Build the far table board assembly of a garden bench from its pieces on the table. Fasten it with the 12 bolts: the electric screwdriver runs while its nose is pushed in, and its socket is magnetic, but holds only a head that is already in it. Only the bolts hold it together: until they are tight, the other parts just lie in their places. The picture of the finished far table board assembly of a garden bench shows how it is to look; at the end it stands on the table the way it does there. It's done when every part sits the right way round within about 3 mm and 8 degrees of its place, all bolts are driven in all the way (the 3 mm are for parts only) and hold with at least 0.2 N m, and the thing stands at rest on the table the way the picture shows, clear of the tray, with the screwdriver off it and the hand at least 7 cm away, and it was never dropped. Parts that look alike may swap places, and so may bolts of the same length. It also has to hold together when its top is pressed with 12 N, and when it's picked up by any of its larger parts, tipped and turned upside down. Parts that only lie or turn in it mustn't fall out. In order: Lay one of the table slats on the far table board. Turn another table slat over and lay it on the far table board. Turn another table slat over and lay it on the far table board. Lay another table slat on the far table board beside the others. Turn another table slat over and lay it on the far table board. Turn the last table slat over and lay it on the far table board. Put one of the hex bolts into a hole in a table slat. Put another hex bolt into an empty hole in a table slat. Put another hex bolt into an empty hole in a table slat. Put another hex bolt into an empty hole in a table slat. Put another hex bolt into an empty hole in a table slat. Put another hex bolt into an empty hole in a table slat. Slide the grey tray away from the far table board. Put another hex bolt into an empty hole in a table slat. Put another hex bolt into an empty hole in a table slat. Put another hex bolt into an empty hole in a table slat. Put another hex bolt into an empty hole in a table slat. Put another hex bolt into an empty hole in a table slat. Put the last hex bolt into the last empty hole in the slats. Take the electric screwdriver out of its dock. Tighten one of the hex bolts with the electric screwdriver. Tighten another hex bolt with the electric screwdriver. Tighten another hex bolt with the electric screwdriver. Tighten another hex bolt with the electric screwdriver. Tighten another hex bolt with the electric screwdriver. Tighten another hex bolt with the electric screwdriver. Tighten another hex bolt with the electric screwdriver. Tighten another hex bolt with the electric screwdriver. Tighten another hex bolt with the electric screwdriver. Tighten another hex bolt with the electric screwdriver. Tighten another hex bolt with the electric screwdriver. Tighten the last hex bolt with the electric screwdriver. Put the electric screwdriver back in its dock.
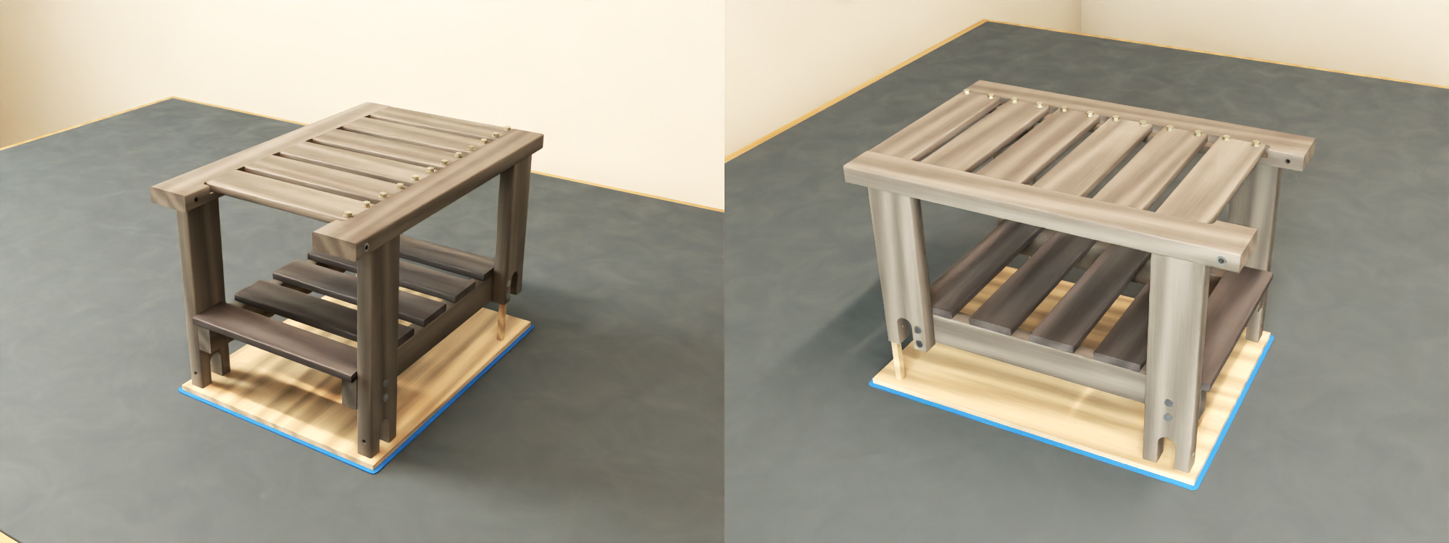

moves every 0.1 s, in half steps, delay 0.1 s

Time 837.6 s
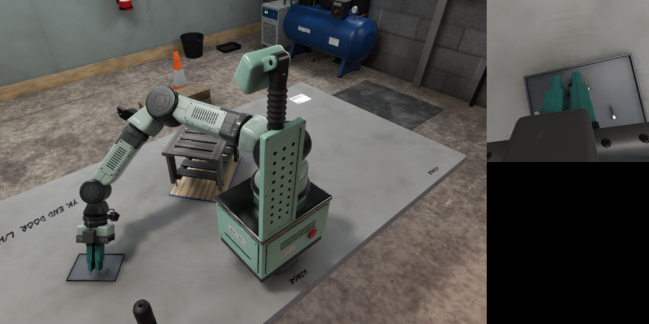C538 R384716398496581441400500506011e441620469

R502514506464504503500
R501510504465504504500
R501510504477504503500
R500508503
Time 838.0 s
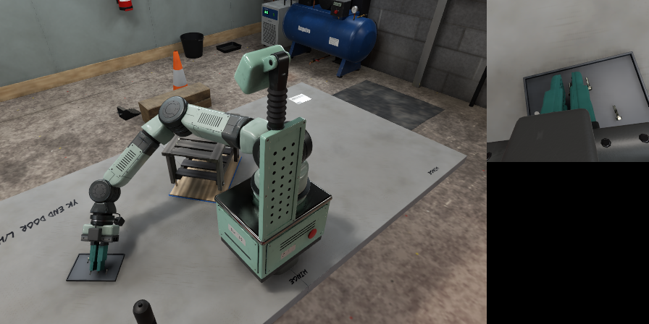C538 R385718399494567426400500509011e447635478

R500504500
R500502500500500500489
hold
hold
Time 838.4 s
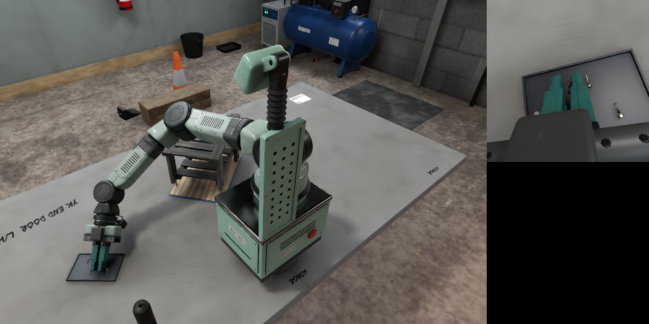C538 R385719399493563423400500510011e449639480

hold
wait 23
R500498500
R500486500
R502468503
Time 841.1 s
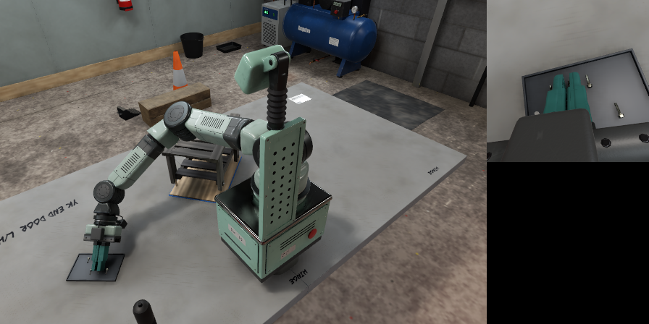C538 R385719399493563423400500510006e449639480

R509446518503500500500
R516434533509502498500
R525426552519504498500
R532426564528506496500
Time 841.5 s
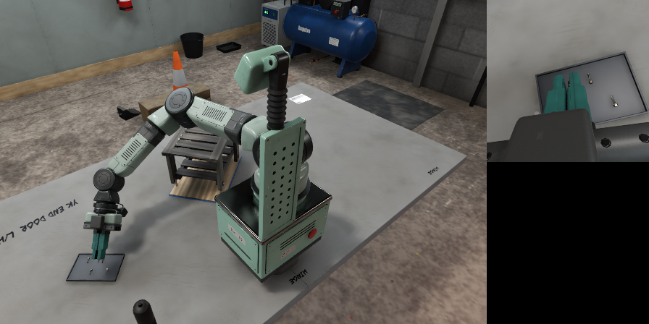C538 R387708404492567426401500511006e451629483

R535434571535506496500
R535440571538506493500
R538446572538508493500
R541446572537508492500
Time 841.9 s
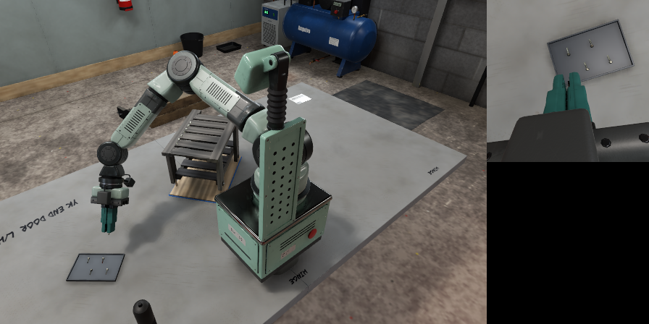C538 R394694418491583445401500516006e456600484

R544446577538508491500
R546450576538508491500
R548452579538508491500
R548454579538506491500
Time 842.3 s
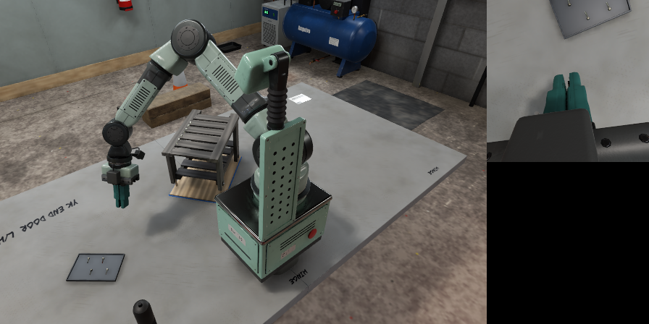C538 R404683434493595469403500522006e464576475

R548454582540506489500
R549454586539508488500
R546458589537508489500
R544462590537508489500
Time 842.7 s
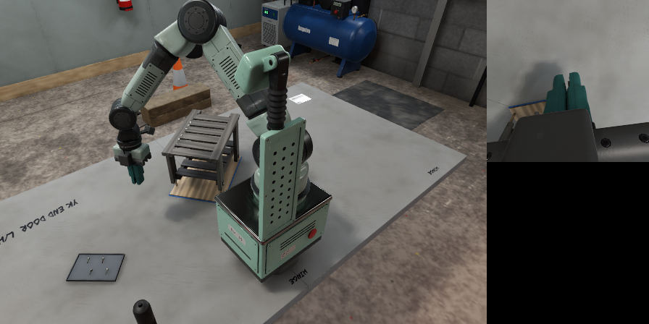C538 R414674451499600496404500528006e472560464

R548464592539508488500
R550468590537508486500
R549472593531506488500
R546478589525506490500
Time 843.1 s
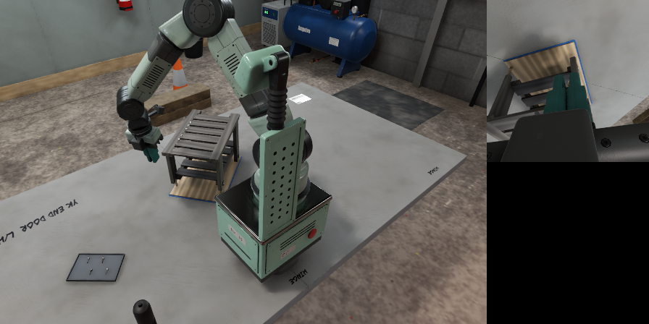C538 R424666470507597521406500533006e478553456

R543490575517504492500
R533500553509502495500
R521512534
R513516520
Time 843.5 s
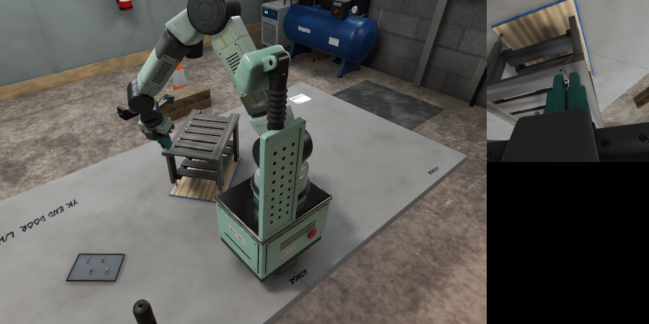C538 R432664484512594531407500536006e481551456

R505512506
R501504502
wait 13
R502502503
R505504506
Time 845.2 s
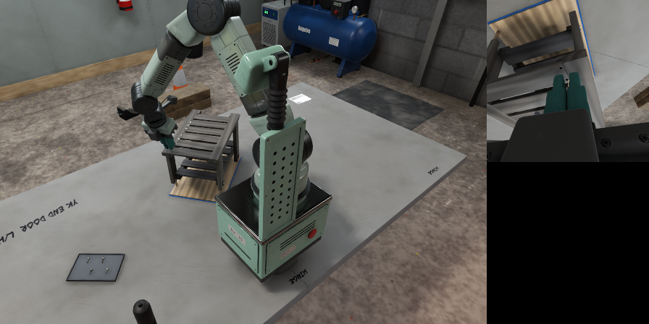C538 R433666486512594531407500536006e480552457

R508506507
R508506507
R506508508
R504508505
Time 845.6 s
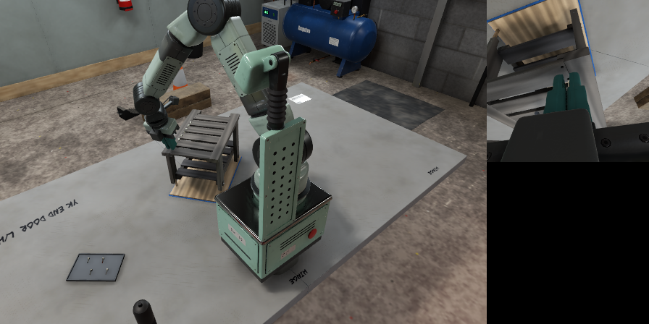C538 R434668487512594531406500535006e481552457

R501508502
R500506500
R499506498
R499504498
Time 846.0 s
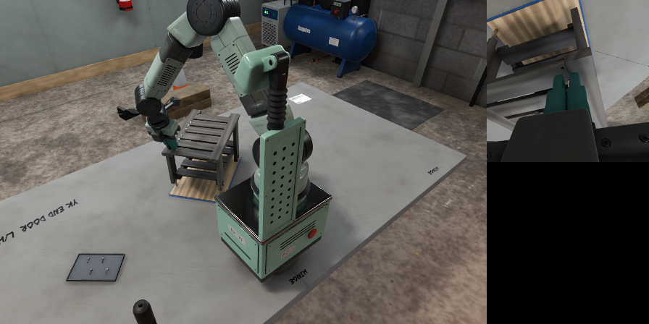C538 R435669488512594531407500536006e480552458

hold
hold
R500500500
hold
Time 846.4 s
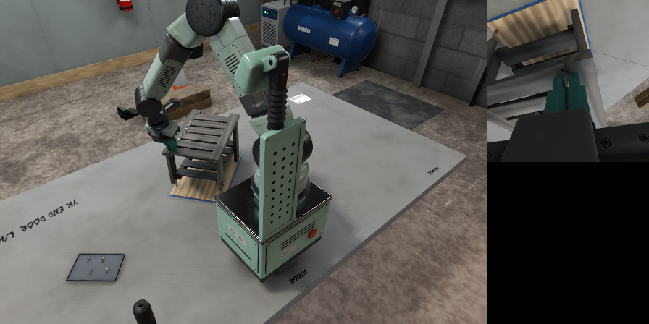C538 R434670487512594531407500536006e480553458

hold
hold
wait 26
R500500500500500500515
R500500500500500500505
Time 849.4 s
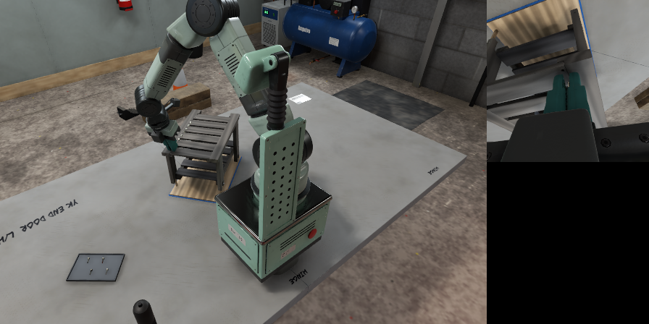C538 R434670487512594531407500536006e480553458

hold
hold
hold
R500490500
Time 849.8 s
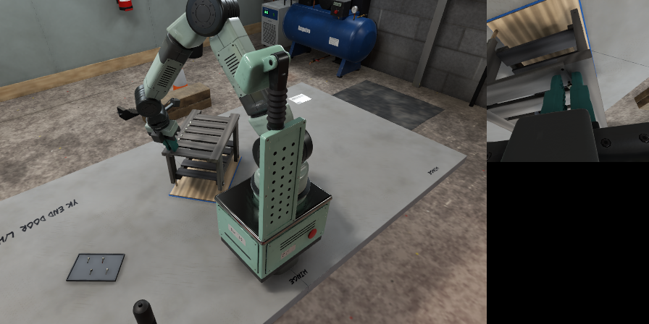C538 R434670487512594531407500536011e480553458

R500480500
R494478489
R488488474
R474506450494498502500
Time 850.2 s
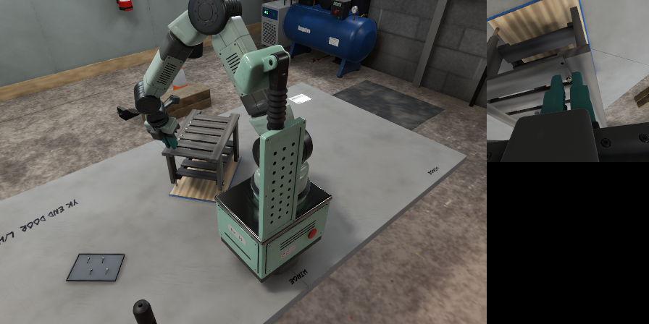C538 R434667487512594531407500535011e481551457

R462524428490496503500
R453536413482494506500
R451540407475492510500
R452542408470490510500
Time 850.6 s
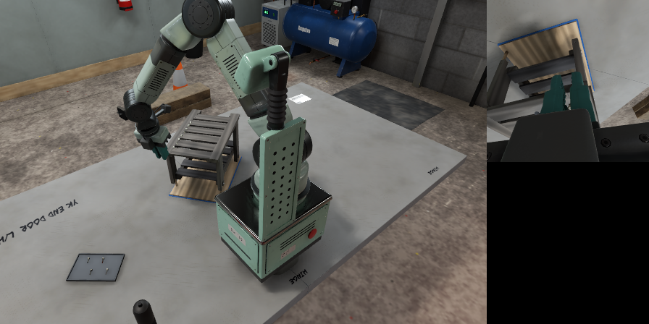C538 R427670473509596525406500533011e476553456

R455544409467488510500
R456544410467488510500
R456542410467490510500
R455544406466490509500
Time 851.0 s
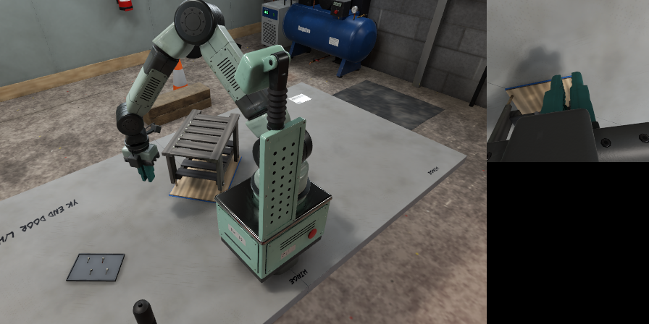C538 R417679454501600504403500526011e470560461

R457542409468488507500
R456544407465488507500
R457544409466490506500
R456546407466490506500
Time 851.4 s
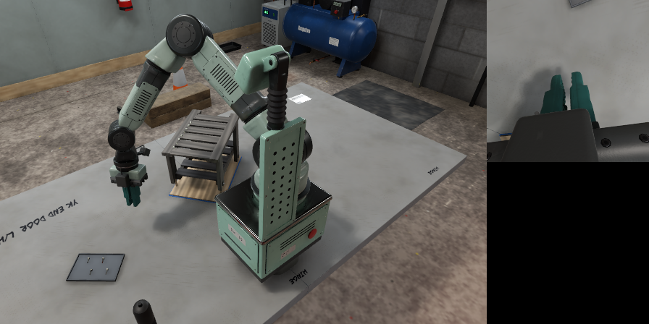C538 R408688435497598480402500518011e462572468

R457546409466488506500
R461548414466488506500
R461554414468490504500
R464554421472492504500
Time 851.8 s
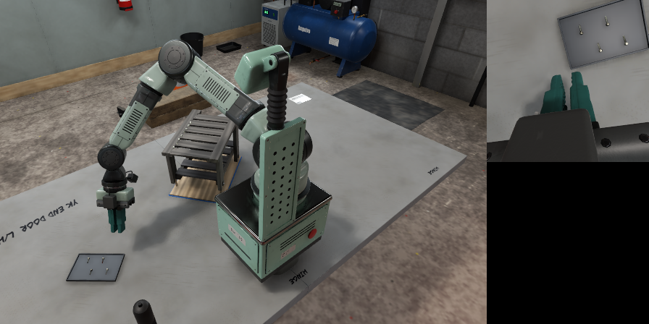C538 R399698416496590457400500509011e453591474

R470552432478494502500
R476548450486496501500
R483546462491498502500
R487540477
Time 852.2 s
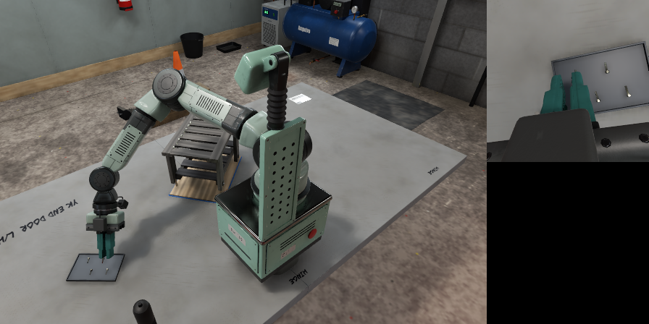C538 R393709402498582443400501504011e446611474

R493532488498500501500
R498518497
hold
hold
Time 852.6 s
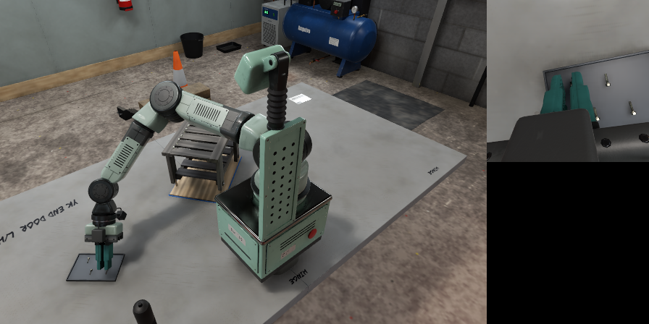C538 R391716398498581441400500504011e443618473

R498500501
hold
hold
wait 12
R500504500490500500500
